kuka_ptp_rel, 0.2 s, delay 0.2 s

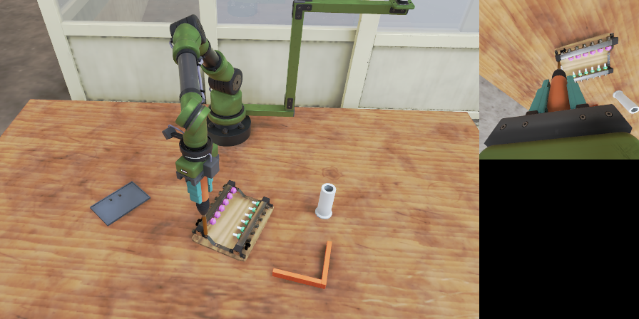R joints 26 36 40 72 -51 96 -79, 490 -18 208, 0 0 -100, -88 47 1, 32. Camera 1109 109 884, -74 -4 -68, -6 100 0

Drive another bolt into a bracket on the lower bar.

PTP_REL {A1 -0.48, A2 -0.34, A3 -0.35, A4 -1.64, A5 -0.58, A6 2.28, A7 -1.47}
GRIP(14.8)
